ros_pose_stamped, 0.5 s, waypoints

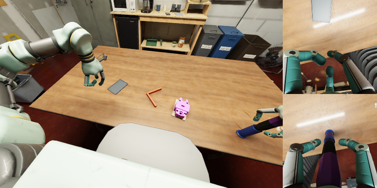R 379 -509 139, 4 -1 -100, -70 -72 -2, 55, tips 0 -36 146, 31 17 146, -31 17 147. L 422 330 190, 0 0 -100, 21 -98 0, 9, tips 0 0 146, 16 -10 109, -16 -10 109. Base. Camera 99 16 567, 62 14 -78, 22 -98 0
right_pose: {position: {x: 0.3785, y: -0.5087, z: 0.1392}, orientation: {x: -0.926, y: 0.377, z: -0.019, w: 0.003}}
right_gripper: {position: 0.0552}
right_thumb: {thumb_x: 0.0000, thumb_y: -0.0358, thumb_z: 0.1465}
right_index: {index_x: 0.0309, index_y: 0.0174, index_z: 0.1461}
right_middle: {middle_x: -0.0310, middle_y: 0.0174, middle_z: 0.1468}
left_pose: {position: {x: 0.4218, y: 0.3297, z: 0.1900}, orientation: {x: -0.994, y: -0.106, z: -0.002, w: 0.002}}
left_gripper: {position: 0.0092}
left_thumb: {thumb_x: 0.0000, thumb_y: 0.0000, thumb_z: 0.1464}
left_index: {index_x: 0.0162, index_y: -0.0097, index_z: 0.1087}
left_middle: {middle_x: -0.0162, middle_y: -0.0096, middle_z: 0.1088}
base: {forward: 0.0000, left: 0.0000, turn_left: 0.000}

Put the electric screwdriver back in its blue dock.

right_pose: {position: {x: 0.3782, y: -0.5083, z: 0.1766}, orientation: {x: -0.926, y: 0.377, z: -0.019, w: 0.003}}
right_gripper: {position: 0.0560}
right_thumb: {thumb_x: 0.0000, thumb_y: -0.0362, thumb_z: 0.1462}
right_index: {index_x: 0.0314, index_y: 0.0178, index_z: 0.1460}
right_middle: {middle_x: -0.0308, middle_y: 0.0183, middle_z: 0.1468}
left_pose: {position: {x: 0.4218, y: 0.3296, z: 0.1901}, orientation: {x: -0.994, y: -0.106, z: -0.002, w: 0.002}}
left_gripper: {position: 0.0097}
left_index: {index_x: 0.0159, index_y: -0.0091, index_z: 0.1086}
left_middle: {middle_x: -0.0162, middle_y: -0.0092, middle_z: 0.1095}
base: {forward: 0.0000, left: -0.0001, turn_left: 0.000}
